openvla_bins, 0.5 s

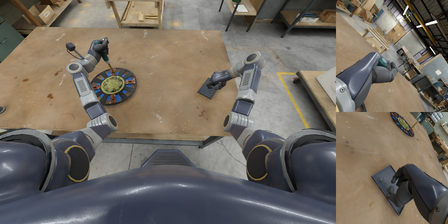R 282 -144 702, 0 44 90, -98 -18 9, 1, tips 17 35 107, 19 59 108, 7 43 74, -10 40 66, -21 40 60. L -310 -378 616, 86 -44 26, 51 80 -33, 0, tips 34 -65 102, 20 -41 65, 6 -39 66, -9 -34 62, -22 -32 59. Base. Head 0 64. Camera 1351, 0 -44 -90

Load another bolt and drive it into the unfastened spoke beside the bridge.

128 128 128 128 128 128 3 128 128 128 128 128 128 128 128 128 128 128 128 128 128 128 128 132 135 128 128 128 0 128 128 128 128 128 128 128 128 128 128 128 128 128 128 128 128 128 128 128 128
